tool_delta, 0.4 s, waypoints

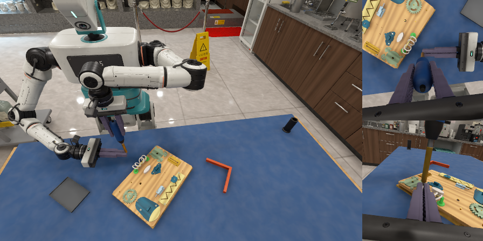R -253 681 408, 98 17 7, 7 0 -100, 2. L -242 517 406, 1 100 0, -99 1 -16, 32. Base. Camera 768, 2 73 68, 100 -2 0

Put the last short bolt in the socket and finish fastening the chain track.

R501500500500500500498 L500500508500500500491 B500500500
